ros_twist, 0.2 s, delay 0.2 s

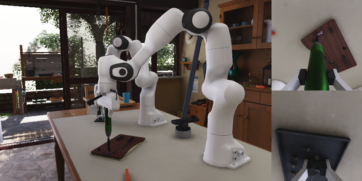R 350 -608 16, 1 0 -100, 93 -37 1, 10. L 512 75 219, 1 1 -100, 9 -100 -1, 33. Camera 863 1145 487, -42 -90 -14, -90 43 -1

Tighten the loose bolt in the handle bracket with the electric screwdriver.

right_twist: {linear: {x: 0.000, y: 0.000, z: 0.000}, angular: {x: 0.00, y: 0.00, z: 0.00}}
right_gripper: {position: 0.000}
left_twist: {linear: {x: 0.000, y: 0.000, z: 0.000}, angular: {x: 0.00, y: 0.00, z: 0.00}}
left_gripper: {position: 0.000}
